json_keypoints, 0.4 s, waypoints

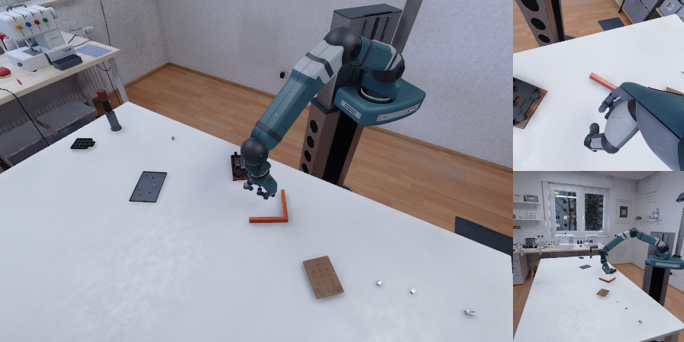R 170 -559 68, -39 -34 -86, 44 75 -49, 15, tips 17 26 106, 17 68 108, 6 43 74. Base. Camera 709 -822 780, -63 31 -71, 43 90 2
{"arm": {"points": [217.1, -518.7, 170.9, 162.8, -572.3, 76.6, 178.1, -545.9, 59.4], "thumb": [17.3, 25.8, 106.5], "index": [17.1, 68.3, 107.7], "middle": [6.3, 43.3, 73.8]}, "base": [0.0, 0.0, 0.000]}

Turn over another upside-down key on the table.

{"arm": {"points": [366.0, -470.1, 163.6, 312.2, -542.5, 82.5, 333.2, -524.4, 60.2], "thumb": [17.2, 25.6, 106.0], "index": [17.2, 68.0, 107.6], "middle": [6.3, 43.3, 73.9]}}
